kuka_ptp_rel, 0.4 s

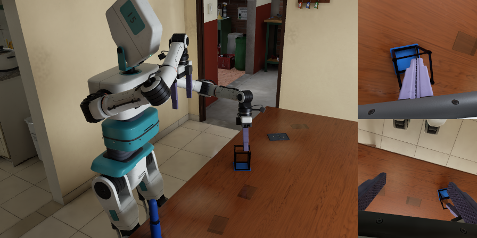R joints 108 2 -66 95 -68 112 -78, 301 41 1176, 0 0 -100, 0 100 0, 128. L joints 52 47 -51 88 74 -85 -127, 529 257 869, 12 -25 -96, 37 -89 28, 0. Torso joints 386. Base. Camera 929 -1164 1700, -43 80 -41, 89 45 -5

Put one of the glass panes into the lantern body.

R: PTP_REL {A1 0.00, A2 0.02, A3 0.01, A4 0.06, A5 0.02, A6 -0.01, A7 0.04}
L: PTP_REL {A1 0.18, A2 -0.10, A3 0.02, A4 0.15, A5 -0.01, A6 -0.22, A7 0.24}
L: GRIP(0.0)
